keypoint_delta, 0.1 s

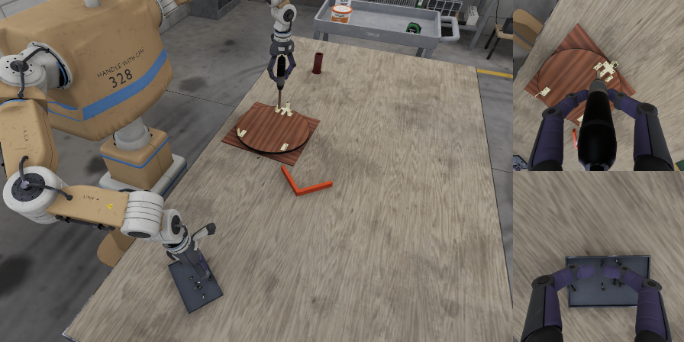R -135 796 432, 25 96 14, 45 2 -89, 9, tips 0 -13 130, 0 12 131. L 99 643 1134, 2 100 -2, 92 -1 40, 24, tips 0 19 146, 0 -21 146. Base. Camera 824, 1 71 70, 100 -1 0

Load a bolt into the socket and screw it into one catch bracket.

R502501497497502492495501492t500500500i500500500 L500499500486500493513500505t500476489i500535482
